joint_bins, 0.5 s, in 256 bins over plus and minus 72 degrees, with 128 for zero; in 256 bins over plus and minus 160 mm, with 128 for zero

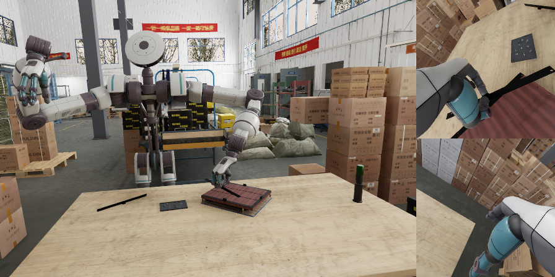R joints 67 57 -22 112 63 -105 31, 618 -386 605, 0 0 -100, 100 0 0, 119, tips 21 -13 152, 30 130 154, 6 130 155. L joints 51 81 -77 113 89 -30 -34, 470 382 108, 1 5 -100, -57 82 3, 0, tips 24 -46 133, 28 -68 135, 9 -56 79. Torso joints 568. Base. Camera 1755 147 630, -97 13 -19, 14 99 -3

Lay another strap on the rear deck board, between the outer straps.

128 128 128 128 128 128 128 255 128 128 128 128 128 128 128 128 128 119 135 125 129 87 141 184 1 128 128 128 128 128 128 128 128 128 128 128 128 128
